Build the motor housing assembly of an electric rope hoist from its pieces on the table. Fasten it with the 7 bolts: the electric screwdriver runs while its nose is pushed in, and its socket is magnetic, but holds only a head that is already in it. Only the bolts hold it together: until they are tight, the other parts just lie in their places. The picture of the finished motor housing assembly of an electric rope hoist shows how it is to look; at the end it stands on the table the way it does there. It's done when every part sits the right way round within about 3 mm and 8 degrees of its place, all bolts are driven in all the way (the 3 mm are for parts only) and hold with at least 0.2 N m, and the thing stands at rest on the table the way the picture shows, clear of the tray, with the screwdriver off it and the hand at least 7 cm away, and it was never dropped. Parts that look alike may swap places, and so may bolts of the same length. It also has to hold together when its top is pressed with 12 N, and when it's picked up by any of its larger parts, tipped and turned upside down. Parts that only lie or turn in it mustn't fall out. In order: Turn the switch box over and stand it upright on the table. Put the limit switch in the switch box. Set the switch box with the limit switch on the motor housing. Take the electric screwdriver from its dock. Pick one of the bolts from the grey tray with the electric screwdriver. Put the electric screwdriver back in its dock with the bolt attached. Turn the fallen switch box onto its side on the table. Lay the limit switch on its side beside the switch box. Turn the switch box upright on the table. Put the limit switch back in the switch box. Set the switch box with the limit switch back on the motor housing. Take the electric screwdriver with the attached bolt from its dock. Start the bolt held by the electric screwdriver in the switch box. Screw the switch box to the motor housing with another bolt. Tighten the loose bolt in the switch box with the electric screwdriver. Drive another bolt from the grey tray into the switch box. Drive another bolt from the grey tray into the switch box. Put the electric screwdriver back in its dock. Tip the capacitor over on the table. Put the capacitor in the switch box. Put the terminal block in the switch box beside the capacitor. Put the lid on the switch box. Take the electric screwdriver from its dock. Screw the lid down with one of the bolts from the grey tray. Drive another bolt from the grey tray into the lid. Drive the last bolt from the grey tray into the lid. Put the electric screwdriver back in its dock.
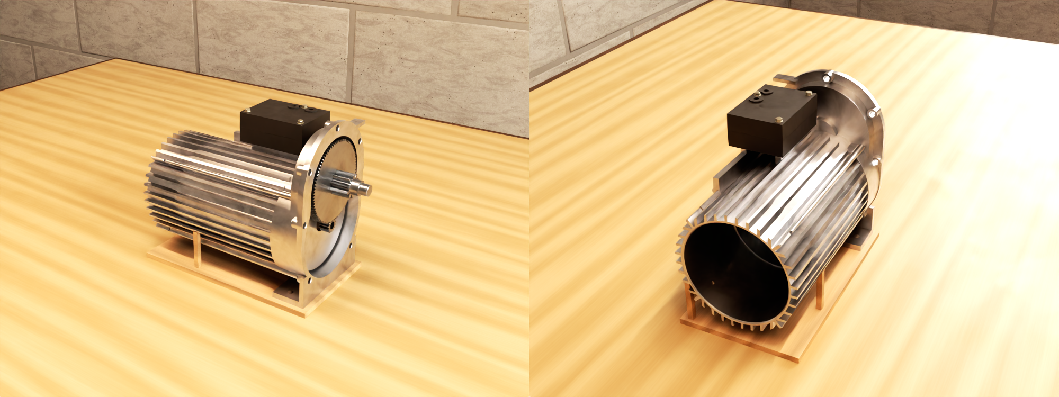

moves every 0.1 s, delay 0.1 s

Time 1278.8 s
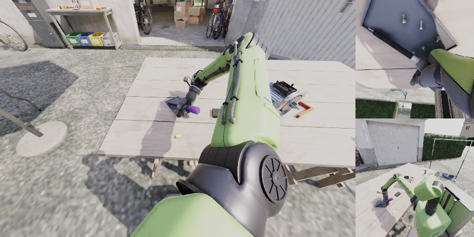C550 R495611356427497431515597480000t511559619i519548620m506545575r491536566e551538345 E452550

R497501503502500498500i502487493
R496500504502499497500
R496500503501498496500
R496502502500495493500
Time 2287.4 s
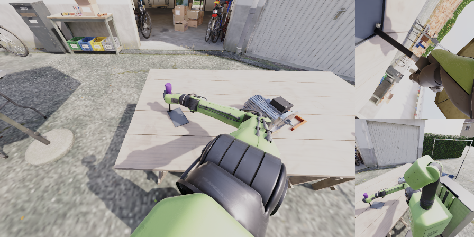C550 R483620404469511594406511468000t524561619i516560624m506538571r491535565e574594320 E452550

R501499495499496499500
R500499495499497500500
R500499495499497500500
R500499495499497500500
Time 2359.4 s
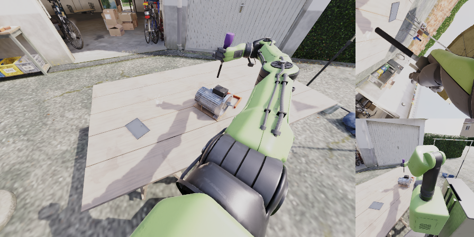C550 R550566420435510575426511434000t526562619i517554622m506538571r491534564e575553333 E452550

R500476499e501472500
R499483499e501478499
R499491499
hold
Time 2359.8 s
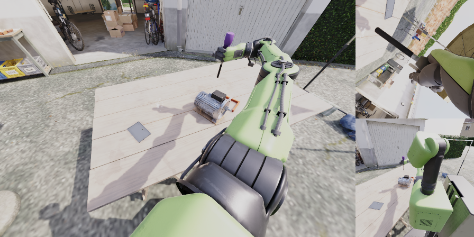C550 R550567420435510575426511434000t526562619i517554622m506538571r491534564e575553333 E452550

hold
hold
hold
hold
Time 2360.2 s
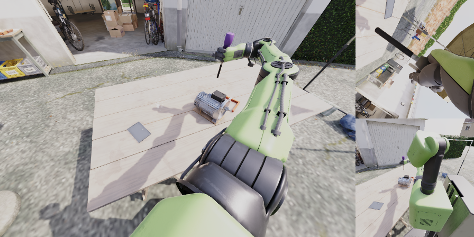C550 R550566420435510575426511434000t526562619i517554622m506538571r491534564e575552333 E452550

hold
R500495500
R500488499e500489500
R500480499e500481500
R499475498e500474500
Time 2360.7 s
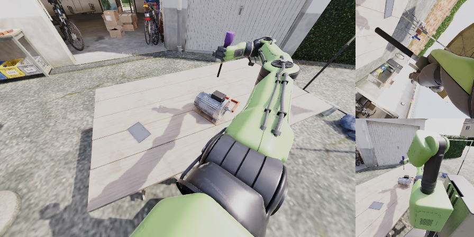C550 R550566420435510575425511434000t526562619i517554622m506538571r491534564e575552333 E452550

R499472498e500471500
R499470499e500468500
R500471499e500468500
R500474499e501470500
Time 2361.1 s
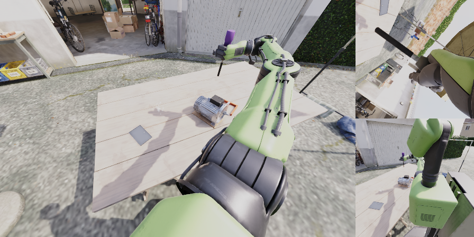C550 R550564420435510575426511434000t526562619i517554622m506538571r491534564e574551333 E452550

R499481499e501476500
R499489499e501484500
hold
hold
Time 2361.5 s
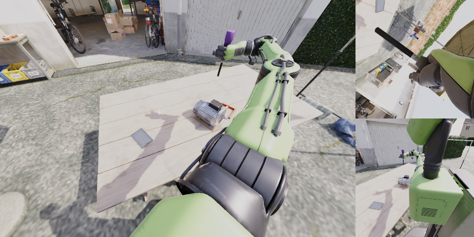C550 R550565420435510575426511434000t526562619i517554622m506538571r491534564e575551333 E452550

hold
hold
hold
hold
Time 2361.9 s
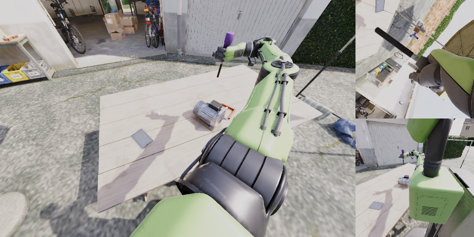C550 R550566420435510575426511434000t526562619i517554622m506538571r491534564e575552333 E452550

R496498499 B500500507
R486499501500498499500 B500500521
R471499502500497499500 B500500537
R458499502499496499500 B500500550
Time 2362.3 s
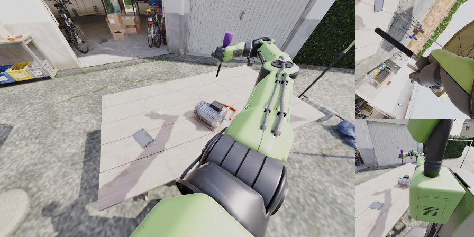C550 R547566421434510575426511433000t526562619i517554622m506538571r491534564e574552333 E452550

R457498501499496499500 B500500559
R464498498500497500500 B500500566
R473498496500497500500 B500500570
R483498496 B500500570
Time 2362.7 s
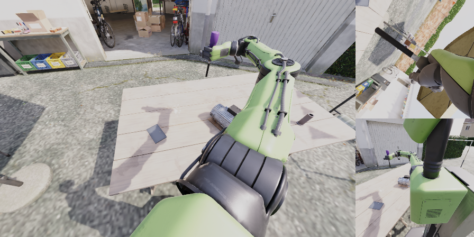C550 R531566421430510571430512429000t526562619i517554622m506538571r491534564e575550333 E452550

R493498498 B500500564
R505498499 B500500556
R517498500500501500500 B500500546
R527499500500503500500 B500500533
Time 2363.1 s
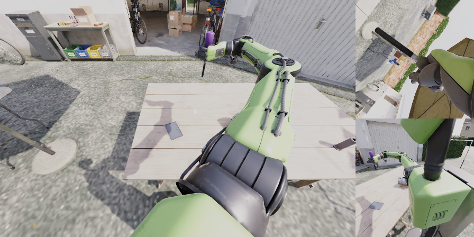C550 R527566421429510570431512428000t526562619i517554622m506538571r491534564e575550333 E452550

R535499500499503500500 B500500518
R541499498499504500500
R540499496499504500500
R529499496500503500500t485521485
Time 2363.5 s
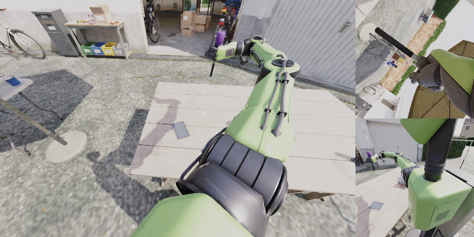C550 R542566421433510573428511432000t526562619i517554622m506538571r491534564e575551333 E452550

R515499497500502499500
hold
R500499500t485520486
hold
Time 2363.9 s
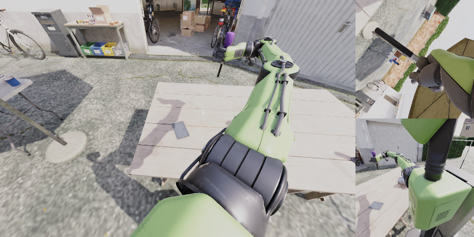C550 R550566420435510575426512434000t526563618i517555622m506538571r491534564e575552333 E452550

R500499499
R499499499499500500500
hold
hold
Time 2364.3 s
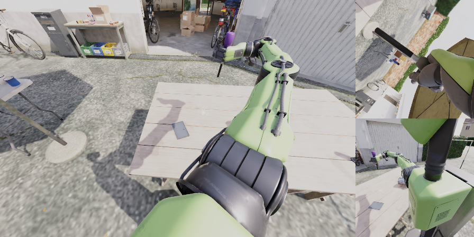C550 R550566420435510575426511434000t526563618i517555622m506538571r491534564e574552333 E452550

R500498499500500499500
hold
hold
R500496499
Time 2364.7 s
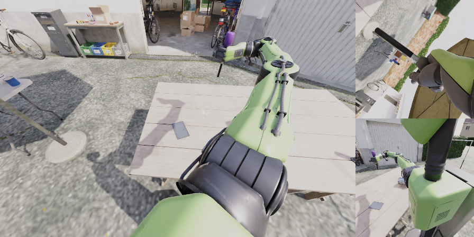C550 R550566420435510575426512434000t526563618i517555622m506538571r491534564e575552333 E452550

R499491499e500492500
R499489499
R499493499
hold
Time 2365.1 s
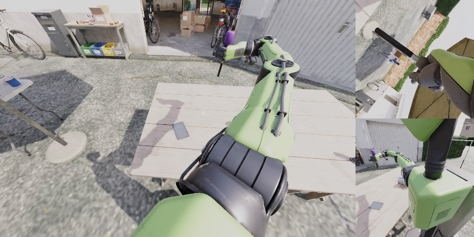C550 R550565420435510575426512434000t526563618i517555622m506538571r491534564e574551333 E452550

hold
R500499499
hold
hold
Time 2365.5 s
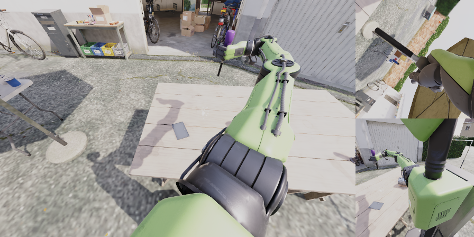C550 R550564420435510575426512434000t526563618i517555622m506538571r491534564e574551333 E452550

hold
R497506501
R494516503500501500500
R490528504500502501500
R487537505500503501500
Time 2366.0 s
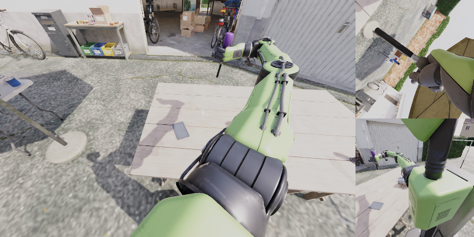C550 R549568421436510576425512435000t526563618i517555622m506538571r491534564e575553333 E452550

R486543503500503501500
R487544501500503501500
R486543499500503501500
R486540497500503500500
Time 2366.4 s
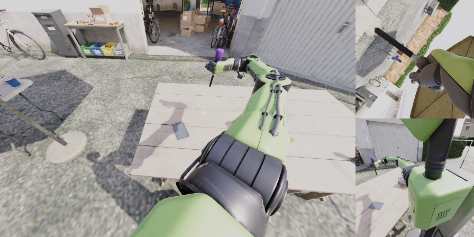C550 R543586423439507579422510438000t526563618i517555622m506538571r491534564e576563331 E452550

R485540496499503500500
R484540494499504500500
R483540493500503500500
R483539491500503500500
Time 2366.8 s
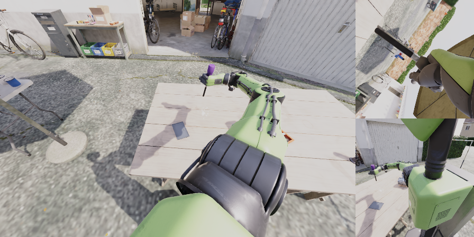C550 R537605422443506582419510442000t526563618i517555622m506538571r491534564e576574328 E452550

R483539490499504500500
R482537488499504499500t485519487
R481538485499504499500
R481537483499503499500
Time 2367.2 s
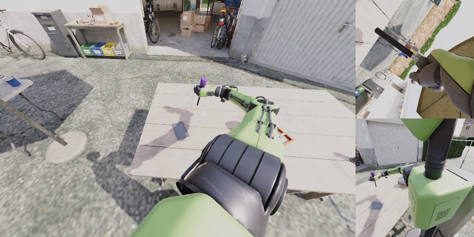C550 R529622418447506585416510447000t526563618i517554622m506538571r491534564e576584324 E452550

R481536482499503499500
R480535481498504499500
R480534479498504498500
R481532477499503498500
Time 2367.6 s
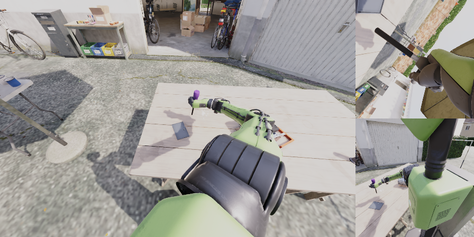C550 R521639410453506588413510452000t526563618i517554622m506538571r491534564e576594318 E452550

R480531475498503498500
R478530474498504498500
R480524477498503498500
R485516482498502498500
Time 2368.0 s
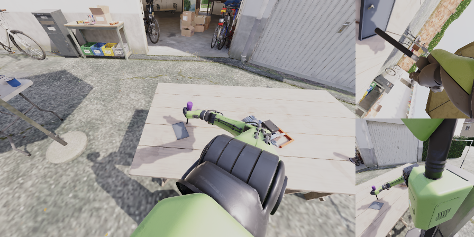C550 R512654400459508591410512458000t526563618i517554622m506538571r491534564e574604310 E452550

R491508489
R497503495
hold
hold
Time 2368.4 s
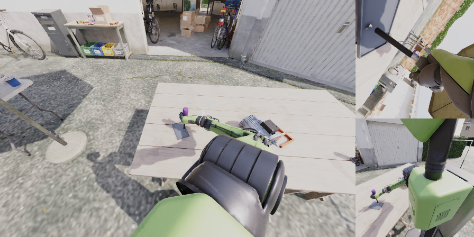C550 R508658395461510591409513460000t526563618i517554622m506538571r491534564e574607306 E452550

Ri504477488
R500498499
R500495499
R500492499
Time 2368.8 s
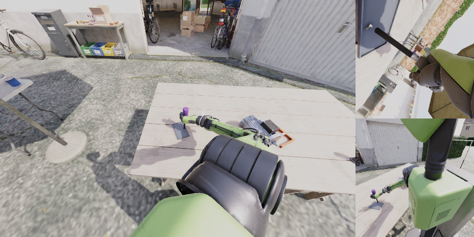C550 R508658395460510591410513459000t526563618i517554622m506538571r491534564e574607307 E452550

R500493499
hold
hold
hold
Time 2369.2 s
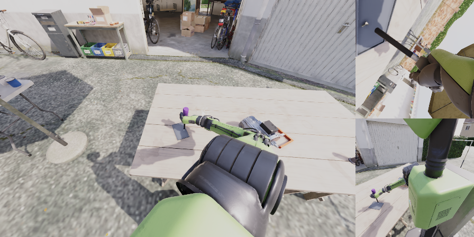C550 R508658395460510591410512459000t526563618i517554622m506538571r491534564e575607307 E452550

hold
hold
hold
hold
hold
Rt484519487
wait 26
R500503500500502500500
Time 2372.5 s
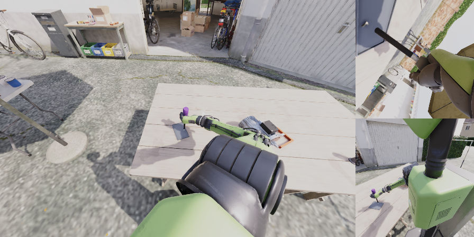C550 R508658395460510591410512459000t526563618i517554622m506538571r491534564e574607307 E452550

R500510502500505500500
R500510502499505500500
hold
hold
